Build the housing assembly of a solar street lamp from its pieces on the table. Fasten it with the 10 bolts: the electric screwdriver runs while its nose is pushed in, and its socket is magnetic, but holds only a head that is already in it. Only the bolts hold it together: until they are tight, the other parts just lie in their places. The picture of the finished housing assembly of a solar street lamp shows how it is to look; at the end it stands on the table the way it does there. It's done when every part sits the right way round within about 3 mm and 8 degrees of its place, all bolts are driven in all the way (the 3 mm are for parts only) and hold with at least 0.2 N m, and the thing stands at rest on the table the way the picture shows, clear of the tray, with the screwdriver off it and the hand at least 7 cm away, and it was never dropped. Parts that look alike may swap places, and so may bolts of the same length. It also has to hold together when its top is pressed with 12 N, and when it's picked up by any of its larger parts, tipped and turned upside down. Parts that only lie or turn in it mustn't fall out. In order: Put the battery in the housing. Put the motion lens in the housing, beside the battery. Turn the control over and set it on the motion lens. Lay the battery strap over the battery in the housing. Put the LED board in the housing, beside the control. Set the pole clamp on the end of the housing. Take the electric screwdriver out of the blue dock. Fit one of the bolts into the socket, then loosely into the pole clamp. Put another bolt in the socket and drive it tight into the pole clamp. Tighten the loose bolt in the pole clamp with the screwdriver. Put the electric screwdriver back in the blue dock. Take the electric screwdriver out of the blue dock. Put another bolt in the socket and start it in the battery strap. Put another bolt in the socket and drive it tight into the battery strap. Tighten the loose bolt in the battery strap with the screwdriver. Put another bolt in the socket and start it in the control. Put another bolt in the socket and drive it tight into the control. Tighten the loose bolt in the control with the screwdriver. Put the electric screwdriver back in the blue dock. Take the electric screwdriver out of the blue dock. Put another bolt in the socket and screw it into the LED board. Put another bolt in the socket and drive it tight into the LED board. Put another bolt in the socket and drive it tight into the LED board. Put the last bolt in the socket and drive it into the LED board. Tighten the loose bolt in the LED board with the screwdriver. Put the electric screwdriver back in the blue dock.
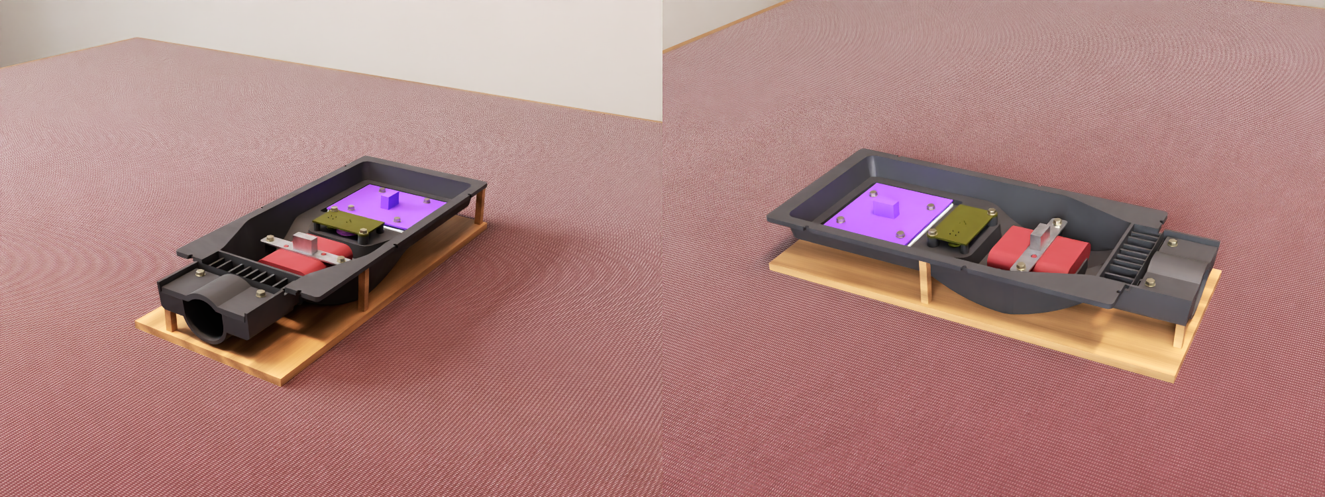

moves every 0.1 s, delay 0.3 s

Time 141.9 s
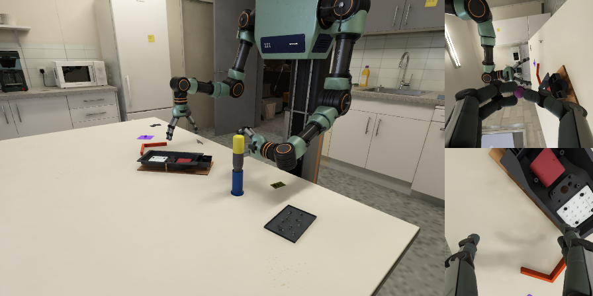C520 R453587535500600494423496436126t500425645i512574647m488574647e514535584 L513576486436500577487598489007t500515630i512490631m488491631e605537484

hold
hold
hold
hold
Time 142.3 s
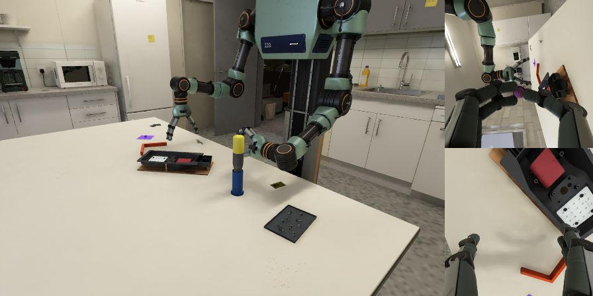C520 R453587534500600494423496436126t500425645i512574647m488574647e514535584 L514576486436500577487598489007t500515630i512490631m488491631e605537484

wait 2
Li500505496
hold
R503499499499502499500t500509500i500491500m500492500 L498499505
R507498498496505497500t500513500i500488500m500488500 L492500513
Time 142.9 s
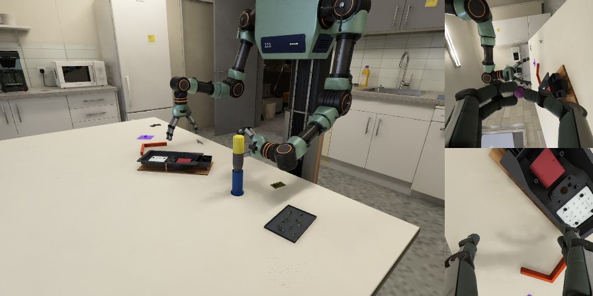C520 R453587534500600494423496436126t500425645i512574647m488574647e514535584 L514576486436500577487598489007t500515630i512490631m488491631e605537484

R510497496493508494500t500512500i500489500m500489500 L489500517
R512497494491510492500t500508499i500490499m500489499 L490499515i500505497
R514497492490512490500t500506500i500490500m500489500 L494499510
R516497492490513489500t500506500i500489500m500489500
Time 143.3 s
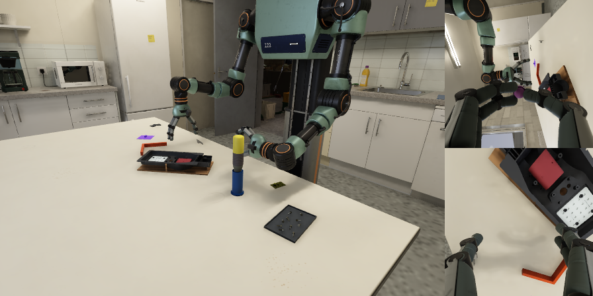C520 R455587533502600492421497439116t500433646i512566647m488566647e514535585 L512576488436500577487598489007t500515630i512490630m488491631e604538485

R516496491490513488500t500506500i500489500m500488500
R516495490491513488500t500507500i500489498m500488496 L501499500
R516496490491512487500t500508500i500489493m500488491
R516496491491512487500t500508500i500488487m500487485
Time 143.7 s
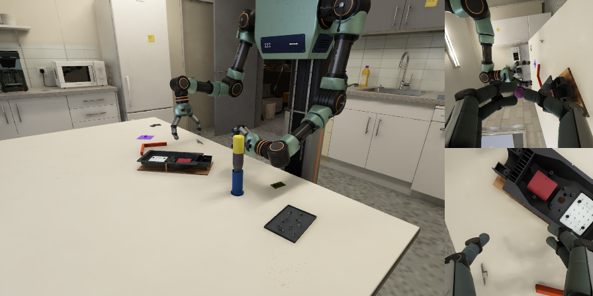C520 R460586530512597478412500452094t500442646i512553647m488553647e513534590 L509576492436500577487598489007t500515630i512490630m488491631e602538488

R516497492492512486500t500508497i500488486m500489488
R516496491492511486500t500509493i500489490m500490492
R516497491493511485500t500509490i500490496m500491498
R516497491493511485500t500513487i500496499m500495500
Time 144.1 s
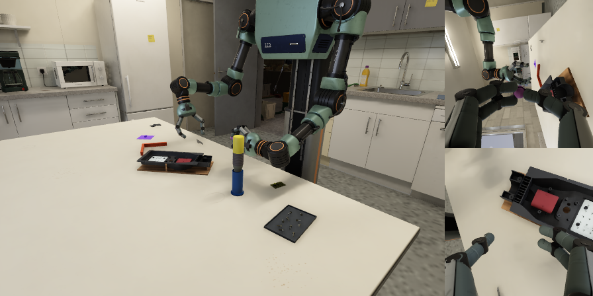C520 R466584525522591464406510466072t500450646i512540643m488538641e512534595 L509576492436500577487598489007t500515630i512490630m488491631e602538488

R517497491494511485500t500511490i500495500m500496500
R517497490494510485500t500508494
R517497490494509484500t500505499 L501499500
R517497491494509483500t500505500
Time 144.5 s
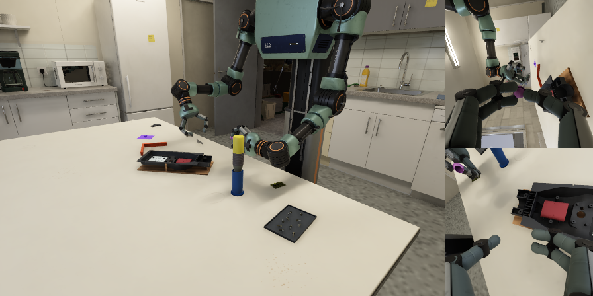C520 R472582521533581451406526480047t500462637i512526631m488526631e513533598 L509576492436500577487598489007t500515630i512490630m488491631e602538488

R516496491494509483500t500499501i500498499m500498499
R516497491495508483500t500502500i500500499m500500499
R516497490495508483500t500502500i500501500m500501500
R516498490496507483500m500501501
